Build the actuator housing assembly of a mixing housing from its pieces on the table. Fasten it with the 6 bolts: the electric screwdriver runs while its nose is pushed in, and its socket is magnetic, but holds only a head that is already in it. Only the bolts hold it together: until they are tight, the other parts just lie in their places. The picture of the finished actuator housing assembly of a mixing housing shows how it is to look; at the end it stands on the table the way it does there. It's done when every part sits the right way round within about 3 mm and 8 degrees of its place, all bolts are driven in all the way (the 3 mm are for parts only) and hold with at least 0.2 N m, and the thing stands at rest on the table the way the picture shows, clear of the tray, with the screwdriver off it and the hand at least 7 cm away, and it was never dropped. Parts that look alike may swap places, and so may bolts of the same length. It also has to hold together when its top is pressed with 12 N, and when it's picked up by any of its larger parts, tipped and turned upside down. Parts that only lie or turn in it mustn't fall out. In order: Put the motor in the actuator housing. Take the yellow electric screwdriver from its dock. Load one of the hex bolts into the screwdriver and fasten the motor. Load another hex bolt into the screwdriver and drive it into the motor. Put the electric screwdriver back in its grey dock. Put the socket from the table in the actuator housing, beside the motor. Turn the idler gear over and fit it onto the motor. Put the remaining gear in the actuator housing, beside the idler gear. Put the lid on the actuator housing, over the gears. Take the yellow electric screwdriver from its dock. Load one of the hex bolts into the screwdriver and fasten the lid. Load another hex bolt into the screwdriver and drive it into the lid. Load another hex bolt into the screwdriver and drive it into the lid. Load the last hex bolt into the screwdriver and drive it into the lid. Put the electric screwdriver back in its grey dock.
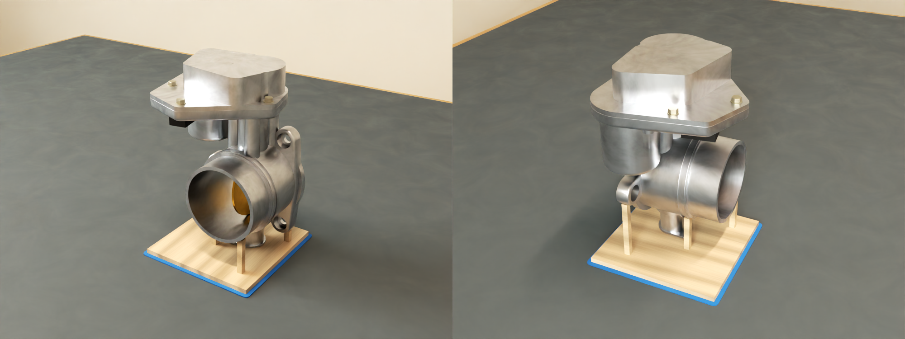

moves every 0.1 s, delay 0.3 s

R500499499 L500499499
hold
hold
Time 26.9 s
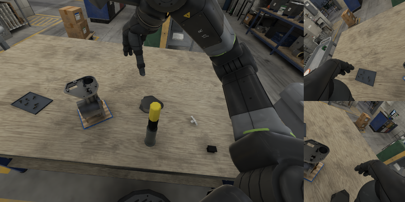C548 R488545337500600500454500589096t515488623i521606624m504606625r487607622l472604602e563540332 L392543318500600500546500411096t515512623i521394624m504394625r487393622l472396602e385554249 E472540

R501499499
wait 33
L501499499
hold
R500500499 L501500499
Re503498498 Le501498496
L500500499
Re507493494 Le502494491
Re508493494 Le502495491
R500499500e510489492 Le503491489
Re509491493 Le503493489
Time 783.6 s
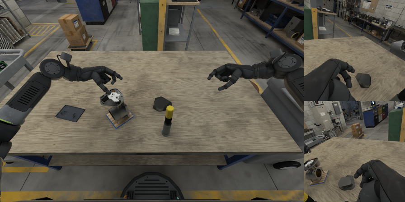C551 R569588354428564474466500594039t515510624i515584625m506544574r490540566l479539560e623574268 L455591354572564474465501406082t515508624i521399626m505423623r490460566l478461559e380583275 E500550

Li500499500
hold
hold
hold
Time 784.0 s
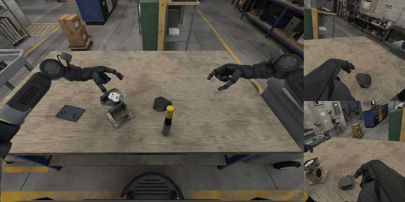C551 R569588354428564474466500594039t515510624i515584625m506544574r490540566l479539560e623574268 L455591354572564474465501406096t515512623i524395624m506395625r490460566l478461559e379583275 E500550

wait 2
L504501500501500501500
L512504502502501504500
L523510505504502508500
L533516509506503512500
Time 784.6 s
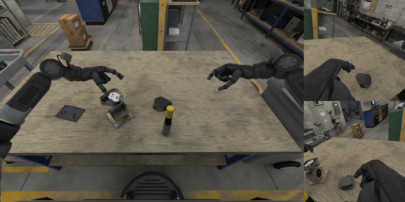C551 R569588354428564474466500594039t515510624i515584625m506544574r490540566l479539560e623574268 L455592354572564474466501406096t515512623i524394624m506394625r490460566l478461559e380583275 E500550

L541521512508504515500
L547523514509504517500
L549525515509504518500
L550527514509504519500
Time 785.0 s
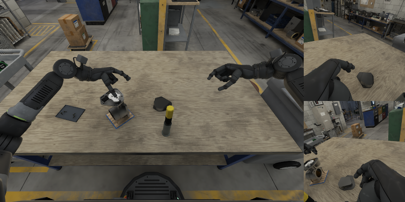C551 R569588354428564474466500594039t515510624i515584625m506544574r490540566l479539560e624574269 L464597357563573476462502407096t515512623i524394624m506393625r490460566l478461559e383583280 E500550

L549529513509504519500
L548531512510504518500
L547532512510504518500
L547533512509504518500
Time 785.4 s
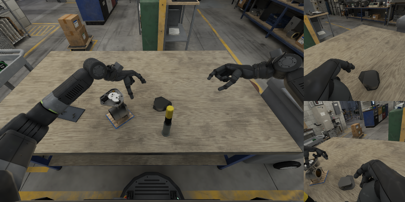C551 R569588354428564474466500594039t515510624i515584625m506544574r490540566l479539560e623574268 L484609363539590483456502410096t515512623i524394624m506393625r490460566l478461559e400585295 E500550

L547534513509504518500
L546535512509504518500
L538537509508503515500
L525538506506502510500e535505503
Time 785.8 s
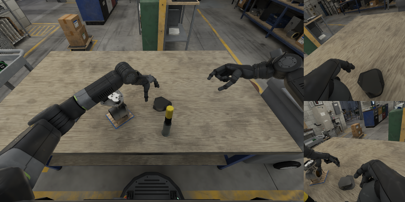C551 R569588354428564474466500594039t515510624i515584625m506544574r490540566l479539560e623574268 L502623369516598492450501413096t515512623i524394624m506393625r490460566l478461559e420586304 E500550

L510536502
L502530500
L499519499
L499508499
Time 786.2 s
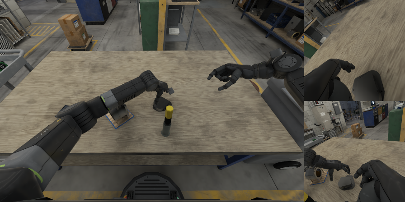C551 R568588354428564474466500594039t515510624i515584625m506544574r490540566l479539560e623574268 L512637372500600499447500415096t515512623i524394624m506393625r490460566l478461559e434588306 E500550

hold
hold
L499499499
hold
